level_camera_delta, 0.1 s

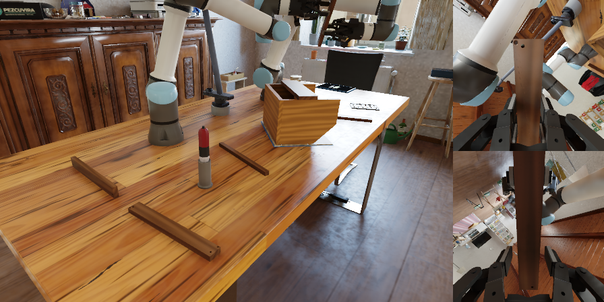R 417 -20 1379, 99 6 -13, 14 -63 76, 53. L 466 66 1443, -99 -4 12, -12 63 -76, 36. Camera 489, 0 43 90, 100 -1 0

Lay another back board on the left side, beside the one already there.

R502500501500500500500 L500500500500500500491
